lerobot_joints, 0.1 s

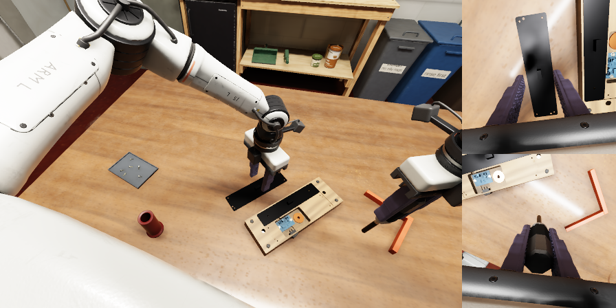R joints 96 48 -98 110 -87 86 31, 431 -205 191, 0 0 -100, 51 -86 0, 30. L joints 99 11 -132 81 -71 53 24, 493 82 52, 0 0 -100, -59 -80 0, 50. Torso joints 385. Base. Head 23 50. Camera 141 30 589, 59 25 -77, 39 -92 0
{"right_j1.pos": 96.3, "right_j2.pos": 48.1, "right_j3.pos": -97.7, "right_j4.pos": 110.1, "right_j5.pos": -87.2, "right_j6.pos": 85.7, "right_j7.pos": 31.2, "right_grip.pos": 24, "left_j1.pos": 99.3, "left_j2.pos": 10.9, "left_j3.pos": -131.6, "left_j4.pos": 81.0, "left_j5.pos": -71.5, "left_j6.pos": 53.1, "left_j7.pos": 24.1, "left_grip.pos": 39, "t1.pos": 384.5, "forward.pos": 0.0, "left.pos": 0.0, "turn_left.pos": 0.0, "pan.pos": 22.7, "tilt.pos": 50.1}

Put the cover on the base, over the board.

{"right_j1.pos": 95.1, "right_j2.pos": 48.0, "right_j3.pos": -98.5, "right_j4.pos": 110.2, "right_j5.pos": -88.6, "right_j6.pos": 84.4, "right_j7.pos": 31.4, "right_grip.pos": 16, "left_j1.pos": 94.3, "left_j2.pos": 11.7, "left_j3.pos": -128.9, "left_j4.pos": 79.1, "left_j5.pos": -76.5, "left_j6.pos": 54.0, "left_j7.pos": 25.1, "left_grip.pos": 17, "t1.pos": 397.7, "forward.pos": 0.0, "left.pos": 0.0, "turn_left.pos": 0.0, "pan.pos": 22.7, "tilt.pos": 50.1}
